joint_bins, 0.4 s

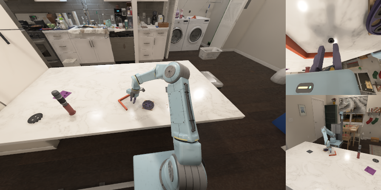R joints 9 52 40 90 -36 66 -124, 569 186 791, -22 20 -95, -67 -74 0, 23. Torso joints 407. Base. Camera 21 175 1397, 71 -8 -70, -12 -99 0

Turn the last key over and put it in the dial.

108 110 104 145 127 94 198 82 128 128 128 128
